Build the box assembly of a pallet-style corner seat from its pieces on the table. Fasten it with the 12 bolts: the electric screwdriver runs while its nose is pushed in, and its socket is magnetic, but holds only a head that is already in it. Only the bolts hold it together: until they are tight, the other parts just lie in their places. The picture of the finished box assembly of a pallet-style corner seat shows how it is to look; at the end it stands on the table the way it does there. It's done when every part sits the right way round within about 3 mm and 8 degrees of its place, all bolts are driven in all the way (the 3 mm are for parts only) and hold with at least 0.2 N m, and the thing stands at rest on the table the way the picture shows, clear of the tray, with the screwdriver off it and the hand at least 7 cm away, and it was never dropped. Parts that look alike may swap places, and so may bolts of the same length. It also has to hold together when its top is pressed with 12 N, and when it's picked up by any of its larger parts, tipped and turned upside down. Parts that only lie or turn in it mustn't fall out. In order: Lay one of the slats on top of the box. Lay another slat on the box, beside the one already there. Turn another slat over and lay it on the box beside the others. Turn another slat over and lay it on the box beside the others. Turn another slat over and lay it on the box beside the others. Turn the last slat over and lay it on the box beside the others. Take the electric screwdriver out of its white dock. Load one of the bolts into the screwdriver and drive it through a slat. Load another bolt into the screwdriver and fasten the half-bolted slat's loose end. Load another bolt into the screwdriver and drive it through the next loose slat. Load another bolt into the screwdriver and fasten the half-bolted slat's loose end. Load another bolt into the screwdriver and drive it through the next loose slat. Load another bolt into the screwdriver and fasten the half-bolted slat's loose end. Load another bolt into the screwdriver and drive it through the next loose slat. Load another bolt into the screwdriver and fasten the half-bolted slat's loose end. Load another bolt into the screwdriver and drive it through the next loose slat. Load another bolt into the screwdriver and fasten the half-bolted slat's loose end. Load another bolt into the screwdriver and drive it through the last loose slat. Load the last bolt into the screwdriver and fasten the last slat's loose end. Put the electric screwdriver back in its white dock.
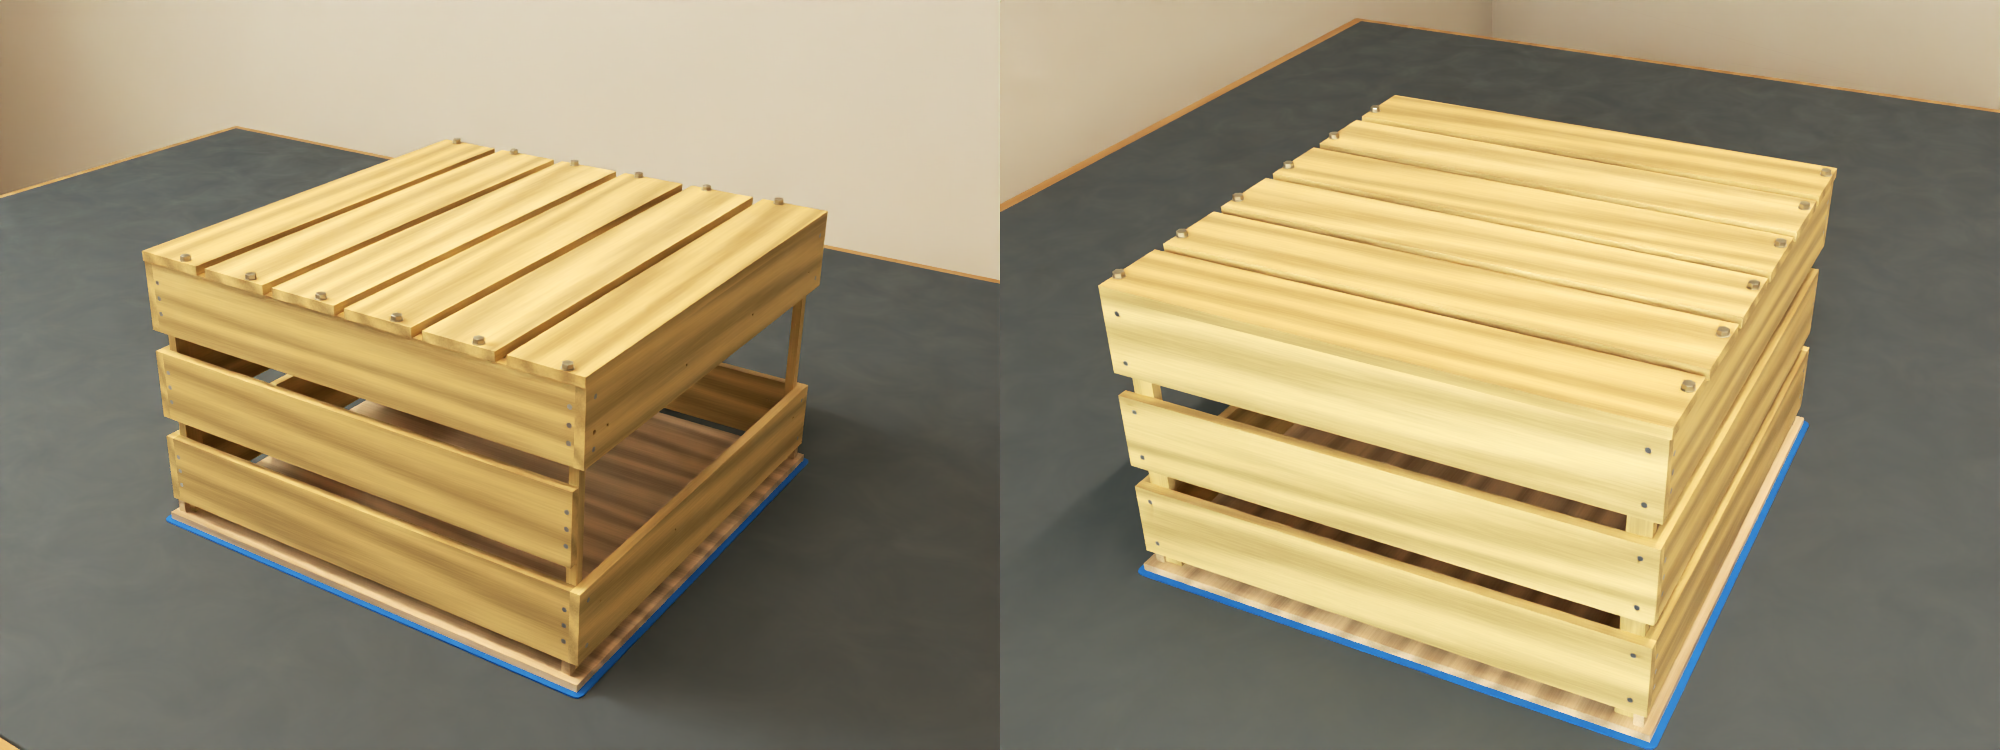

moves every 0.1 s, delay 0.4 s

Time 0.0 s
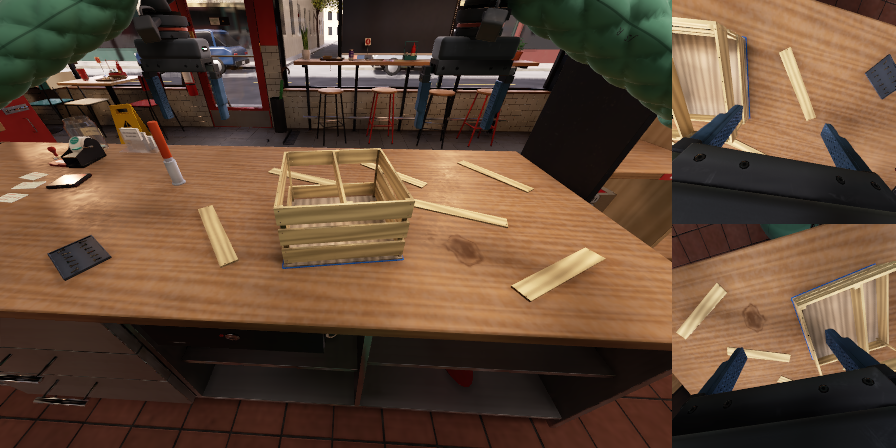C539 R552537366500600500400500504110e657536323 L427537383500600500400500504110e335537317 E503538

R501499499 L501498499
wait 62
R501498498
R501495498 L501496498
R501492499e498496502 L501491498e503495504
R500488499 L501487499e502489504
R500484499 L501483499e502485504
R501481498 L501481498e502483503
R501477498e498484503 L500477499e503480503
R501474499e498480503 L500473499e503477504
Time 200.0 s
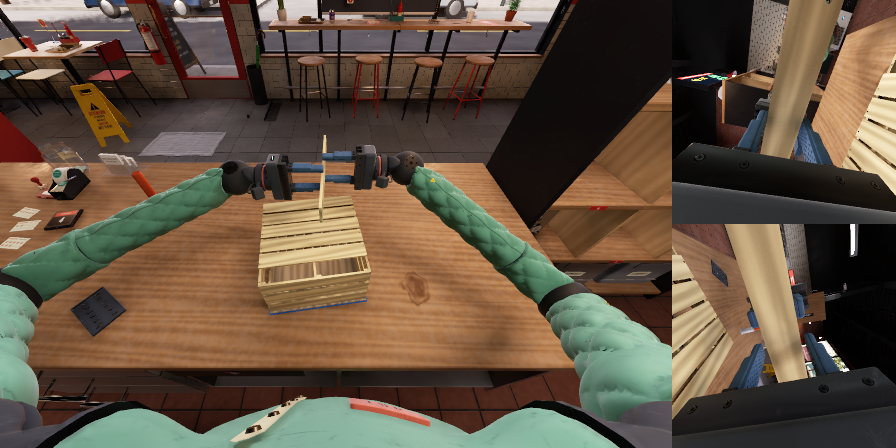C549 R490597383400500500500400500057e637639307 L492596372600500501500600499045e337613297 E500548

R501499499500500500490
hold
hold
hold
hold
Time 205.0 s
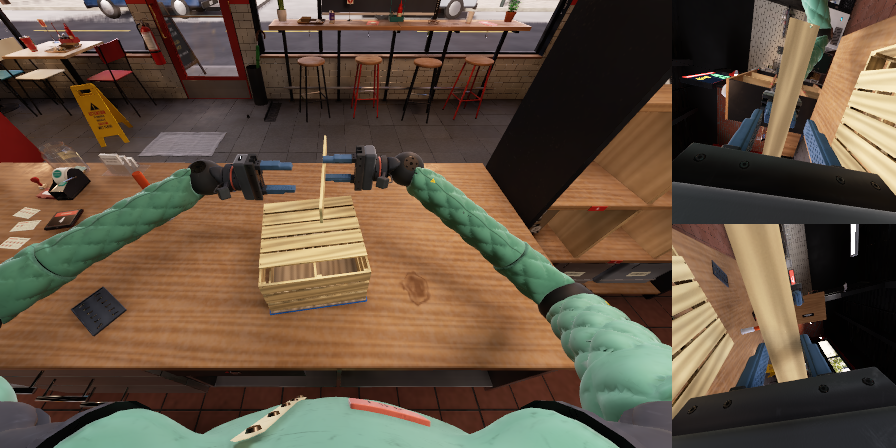C549 R491597383400500499500400501045e638639307 L472596372600501501499600499059e329611283 E500548

R499516471482506478500 L458515494500500529500
R500518471481508477500 L458516495500501531500
R500519471481510476500 L457516496500501531500
R500519471482512476500 L457517496500500530500
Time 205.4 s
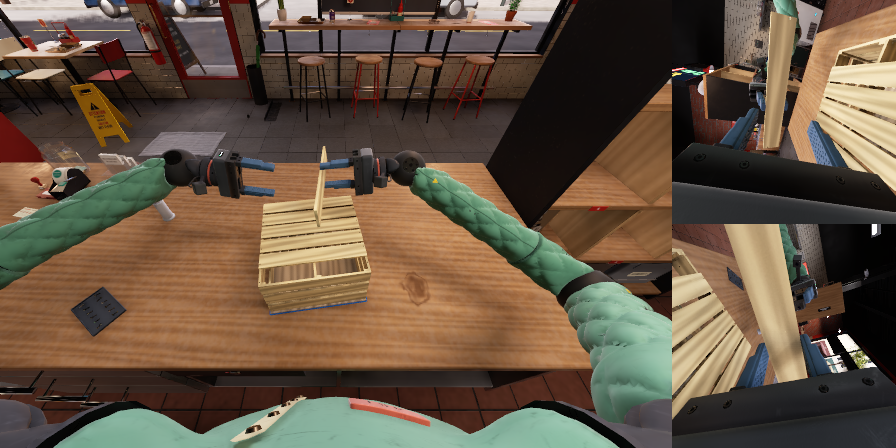C549 R489601377401515501485402514045e646628310 L459598370597522501478597499070e319595276 E500548

R500519471483514476500 L456517495500500531500
R501520471484516477500 L455516494500500531500e499486505
R501521471485517477500 L456515494500500531500
R502522472487519477500 L455515494500501531500
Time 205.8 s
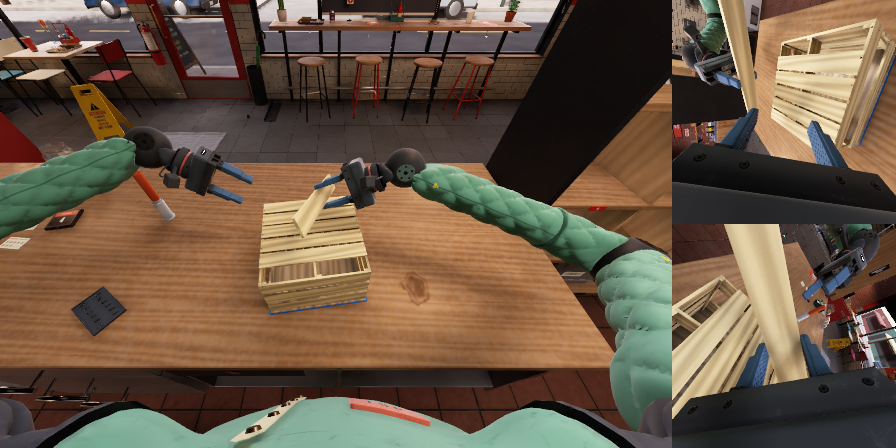C549 R489609365412547503458420542045e652609318 L440605368579561501439579499070e314580272 E500548

R502522474489519477500 L457514495500501530500
R502523474490520477500 L462513495500500526500
R502524476492521478500 L470509496500500521500
R503525479494522479500 L480506496500501515500
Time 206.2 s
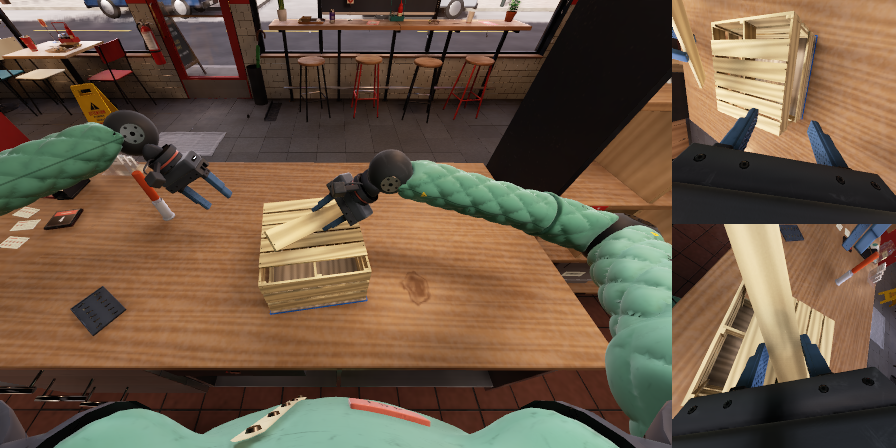C549 R489618353435575506448449569045e646602328 L421613366545589501411545498070e312572271 E500548

R504526481496521480500 L489503497499501510500
R504525484498517483500 L496501498500500505500
R503523488499513487500 L500499498500500502500
R502520492499509491500
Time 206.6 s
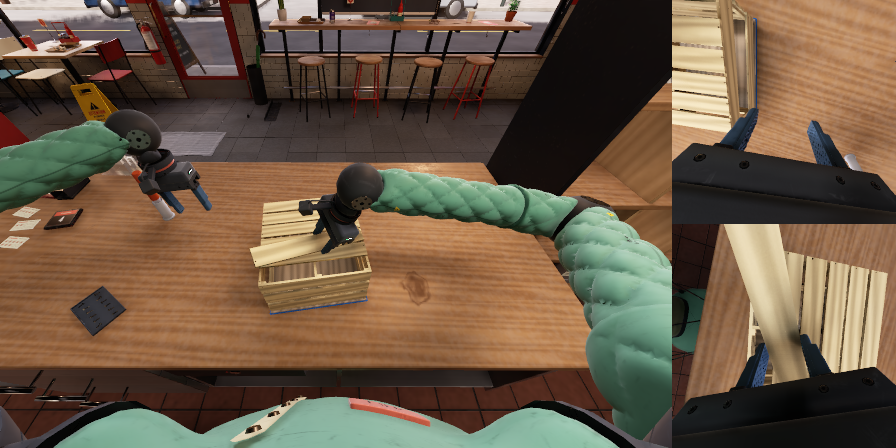C549 R490628343466593510460476589045e632601339 L404619364509600501400509498070e312571272 E500548

R501514495499505495500
R501509497
R501505498 L502499499
R501502498500500500500
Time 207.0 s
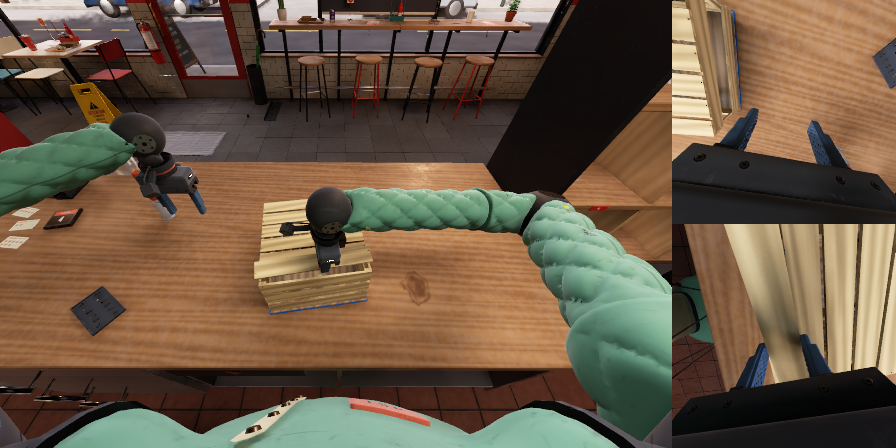C549 R492639337493599512480487597045e619604346 L401620363500600500400500499070e313571272 E500548

R501499499
hold
hold
hold
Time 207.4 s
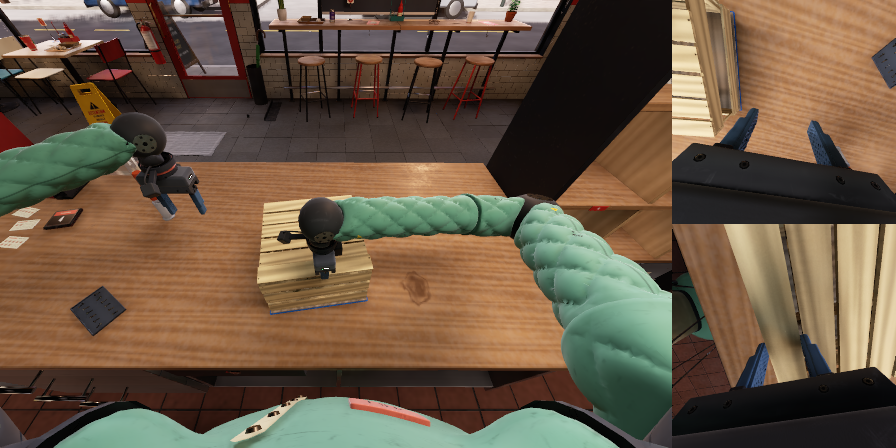C549 R492644336498599511484489598045e616607346 L401620363500600500400500499070e313571273 E500548

hold
hold
hold
hold
L501498499
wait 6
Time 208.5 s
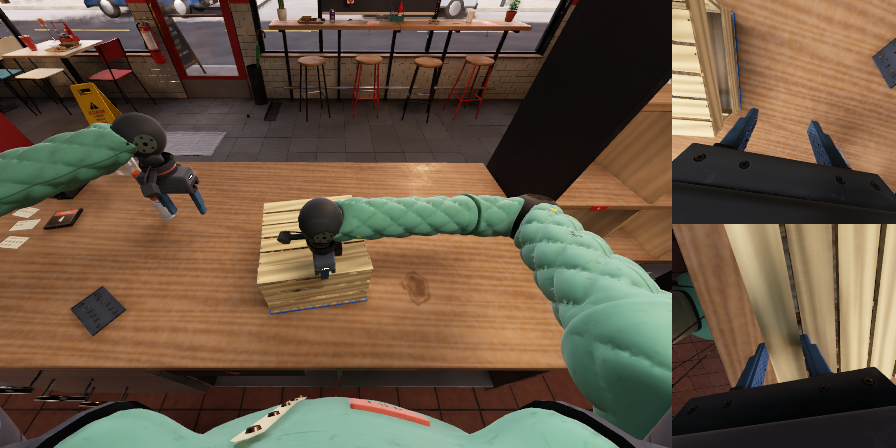C549 R492644336498599511484489598045e616607346 L401620363500600500400500499070e313571273 E500548

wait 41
R501499499
R501501499501500500500
R501502498
R501503498501501500500
R501503499
R501502499501500500500
hold
R501499499
hold
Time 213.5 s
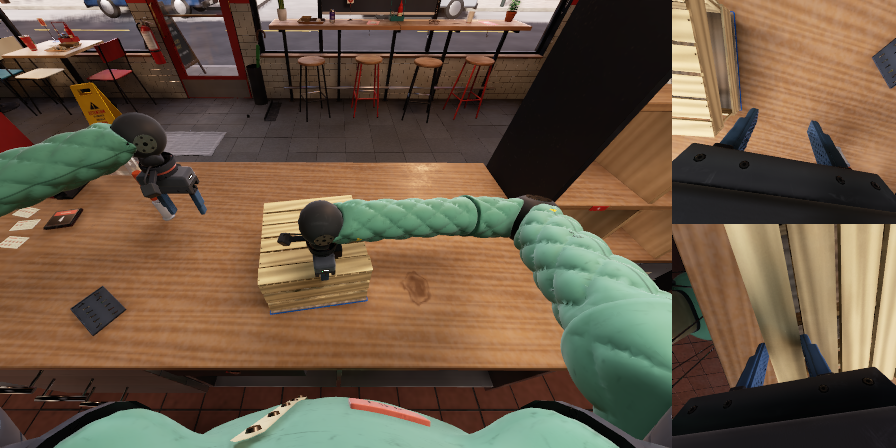C549 R492646336498599512484488598045e616607346 L401620363500600500400500499070e313571273 E500548

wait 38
R501499499500500500515
R501499499500500500508
hold
hold
hold
R500498499
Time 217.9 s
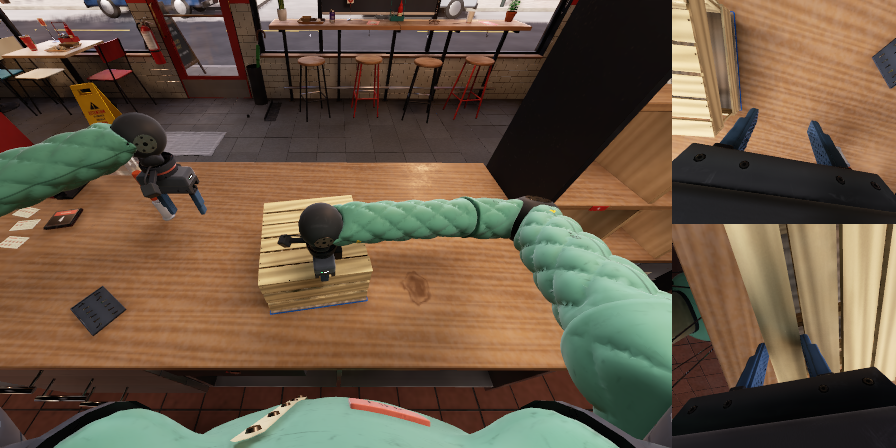C549 R492647336498599513484487598045e616608346 L401620364500600500400500499070e313571273 E500548

R500495499
R501491499
R501487499
R502486501
R504488505
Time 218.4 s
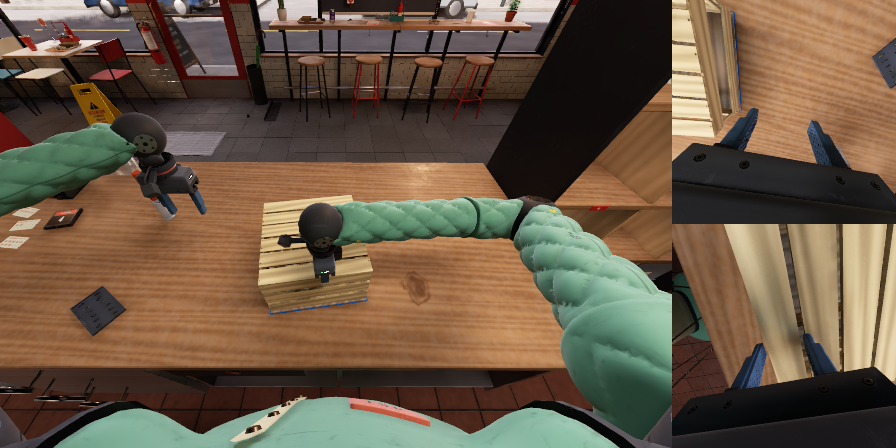C549 R492647336498599513484487598053e616608346 L401620363500600500400500499070e313571273 E500548

R508489512500498500500
R511487521500495500517
R516485530500490499500
R519484537499486498500
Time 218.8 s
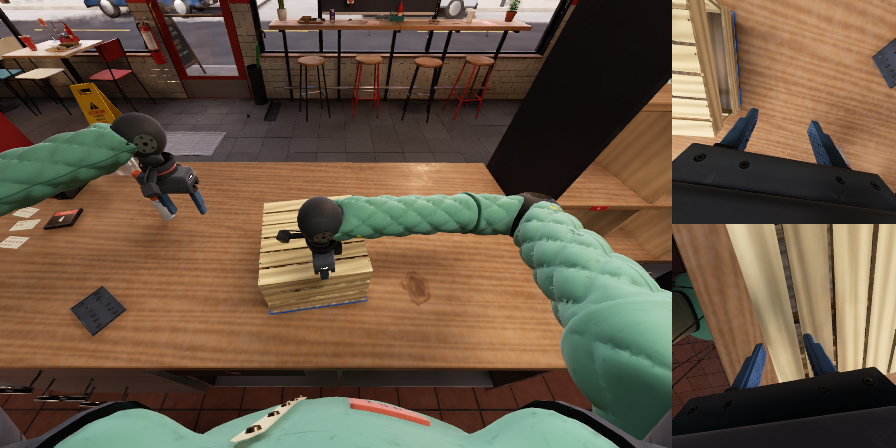C549 R492642336498599513485487598053e615605347 L401620363500600500400500499070e313571273 E500548

R522484541499483498500
R522486542499481498500
R522487543499479498500
R523487544499478497500
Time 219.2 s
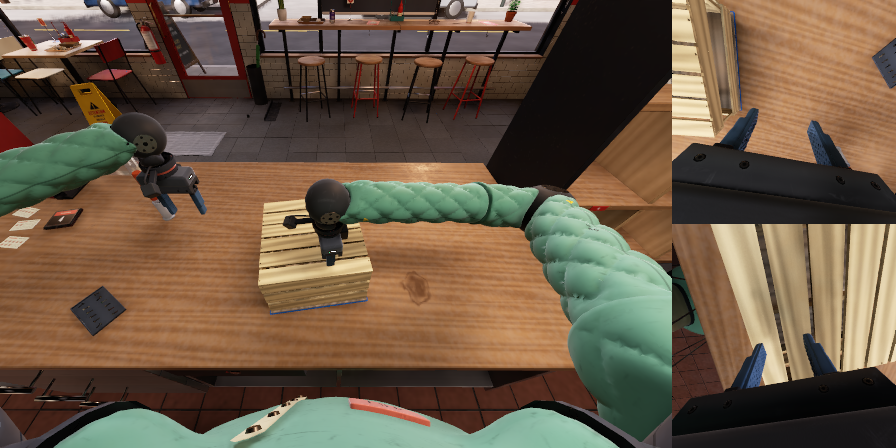C549 R496637345498599512477487596054e621599347 L401620363500600500400500499070e313571273 E500548

R523487544499478498500
R524488544499479498500
R523490543499479498500
R523490543499479498500
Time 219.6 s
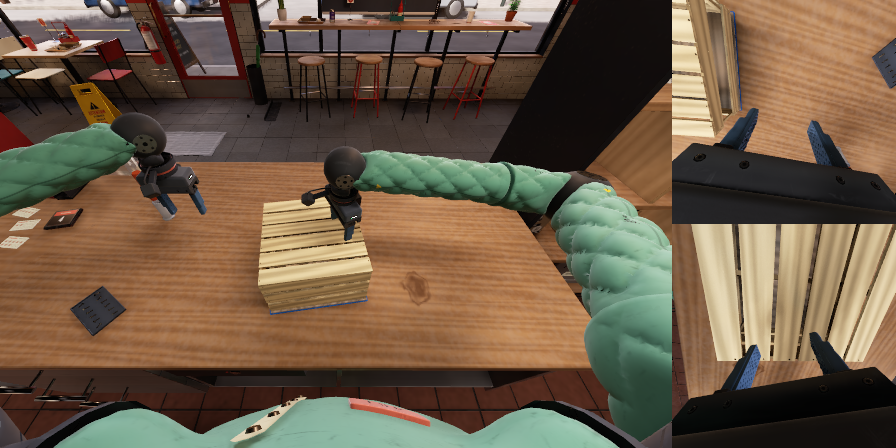C549 R505632364498599510451491586070e630589345 L401620363500600500400500499070e313571273 E500548

R523490545499478498500
R523491543499478499500
R523490544499478499500
R523490544499479499500
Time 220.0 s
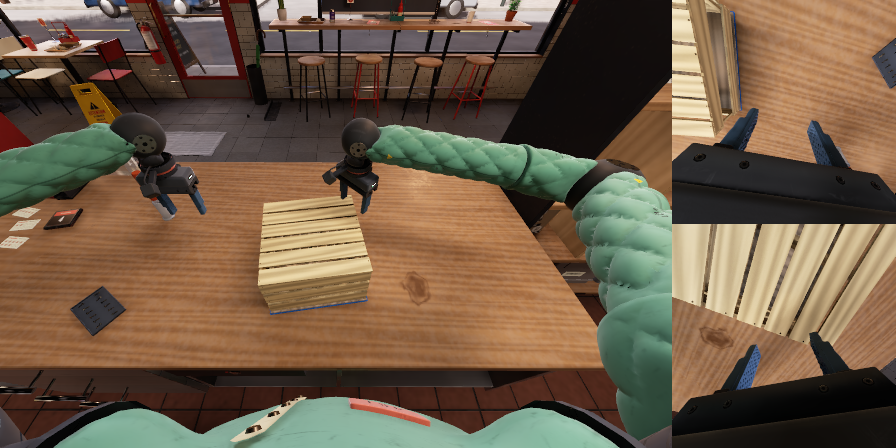C549 R514627383499600507426494567070e636581344 L401620363500600500400500499070e313571272 E500548

R523490544499479499500
R523491544499479499500
R523492545499478499500
R522492543499478499500
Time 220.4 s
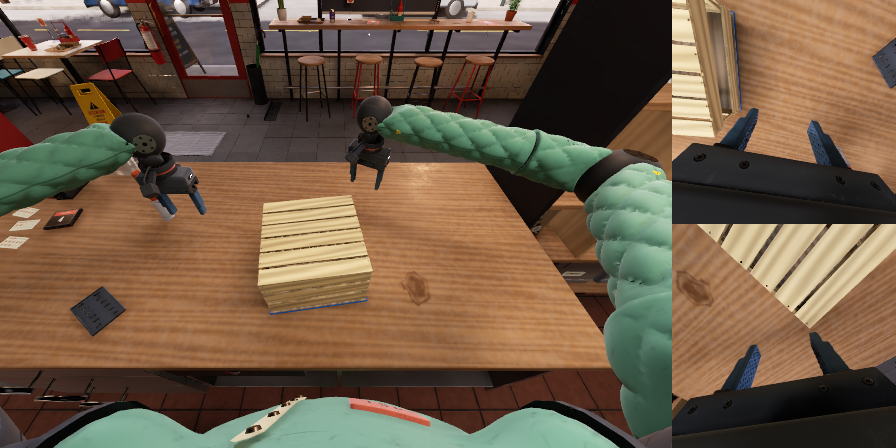C549 R522624400499600505410497543070e637576343 L401620363500600500400500499070e313571272 E500548

R521492539499480499500
R519493534499483499500
R514495525500488500500
R510496516501492500500
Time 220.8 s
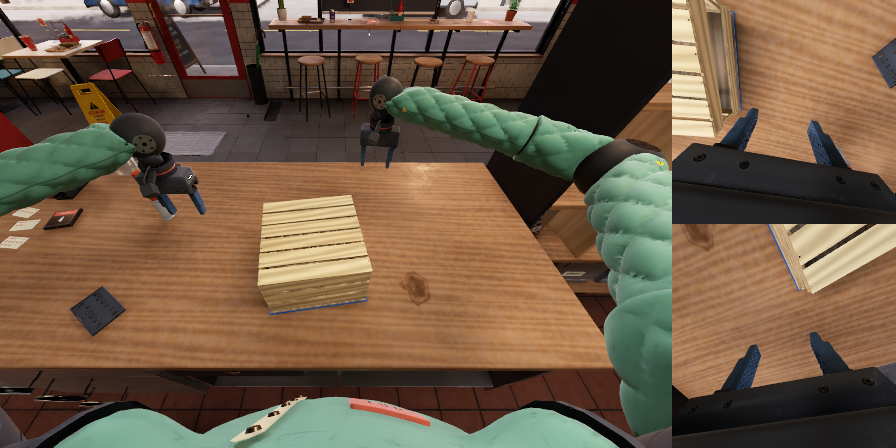C549 R532620422499600502400499508070e635571345 L400620363500600500400500499070e312571272 E500548

R506498508501495500500
R503498503
hold
hold
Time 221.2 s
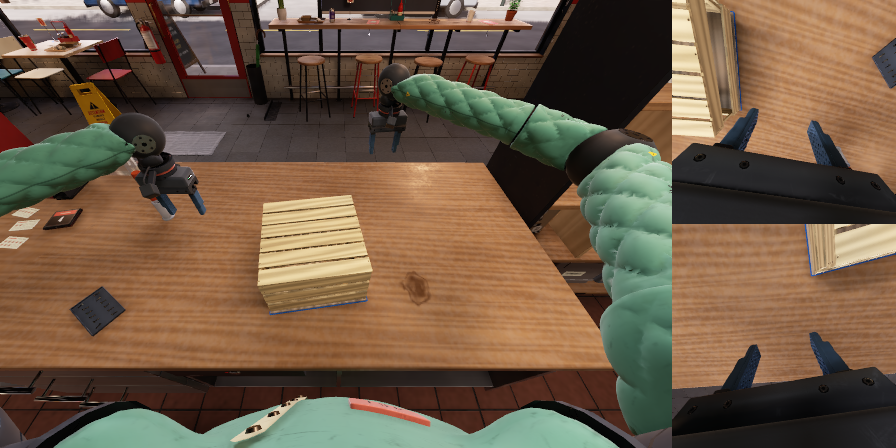C549 R539618437499600500401499483070e631569348 L400620363500600500400500499070e312571272 E500548

hold
hold
B500502500
B499505500
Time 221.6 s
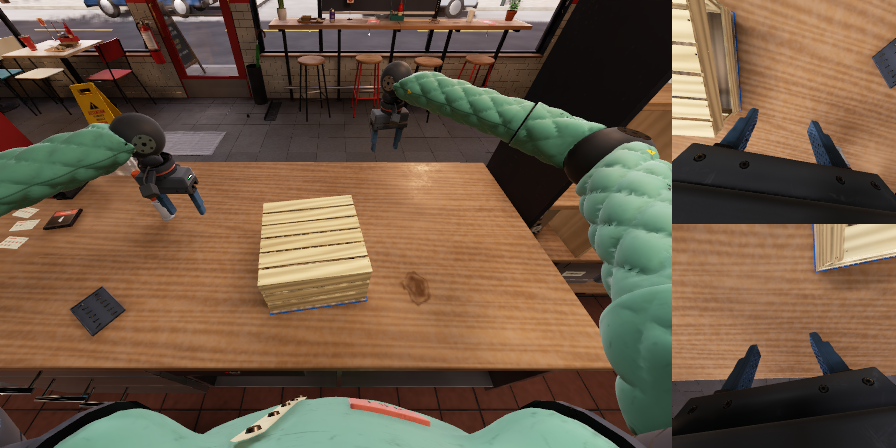C549 R541618440500600500402500479070e631568349 L400620363500600500400500499070e312571272 E500548

B498510500
B498515500
R499498498 B497520500
B496525500
B495529500
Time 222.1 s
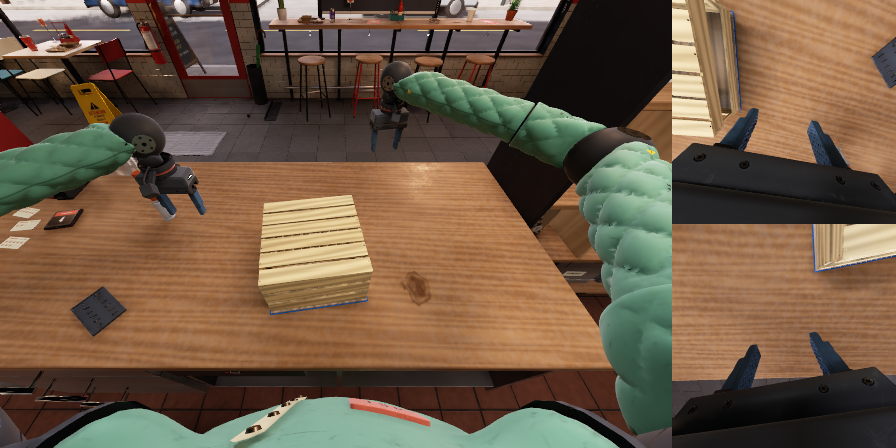C549 R540618440499600500402499479070e630568348 L400620363500600500400500499070e312571271 E500548

B495532500
B494537500
B493541500
B493544500
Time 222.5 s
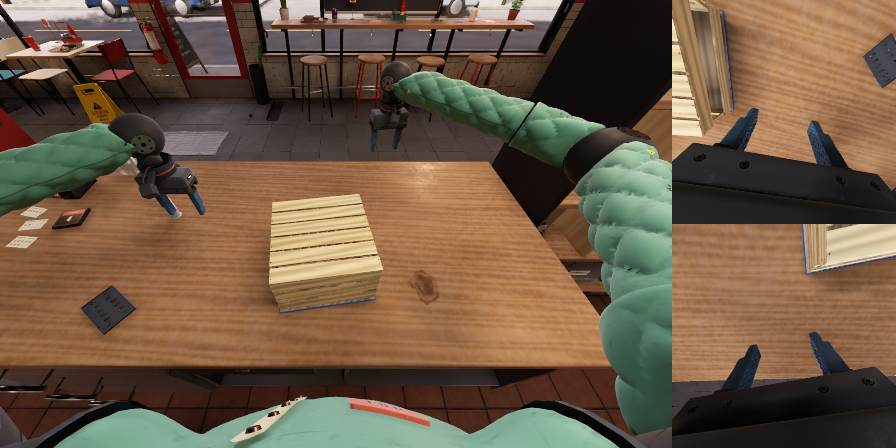C549 R540618440499600500402499479070e630568348 L400620363500600500400500499070e311571271 E500548

B492548500
B492550500
B491552500
B491555501
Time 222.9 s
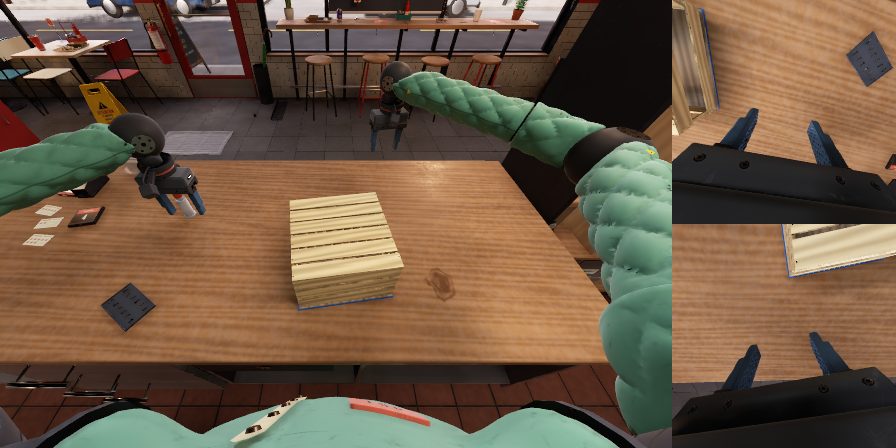C549 R540618440499600500402500479070e630568348 L400620363500600500400500499070e312571271 E500548

B491557501
B491558500
B490558500
B490558500
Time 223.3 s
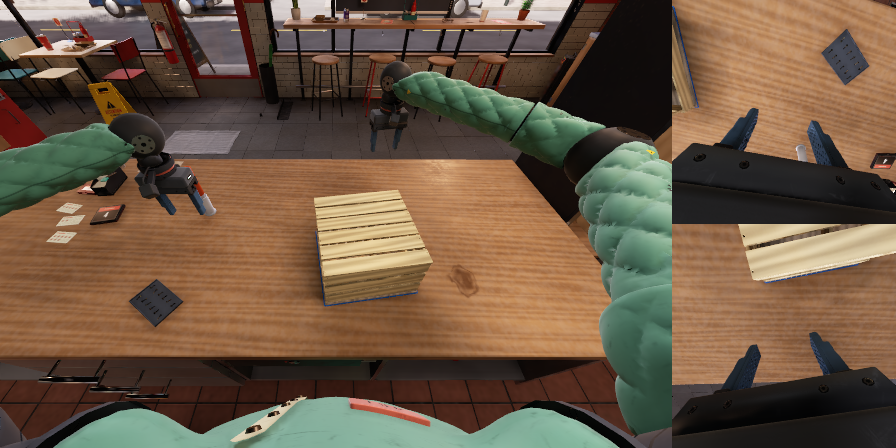C549 R540618440500600500402500479070e631568348 L400620363500600500400500499070e312571271 E500548

B491559500
R502498499500500500500 B491559500
R501499499 B490558500
B491556500
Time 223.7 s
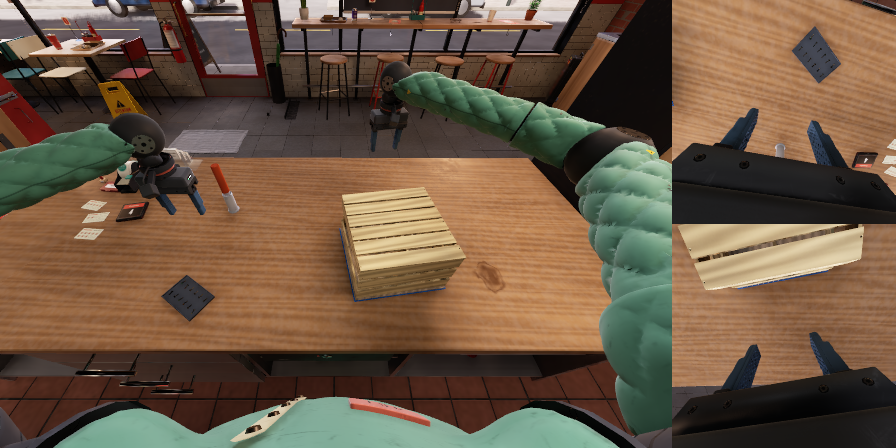C549 R541618440500600500402500479070e631568348 L400620363500600500400500499070e313571272 E500548

B491555501
B491552500
B492550500
B492548500
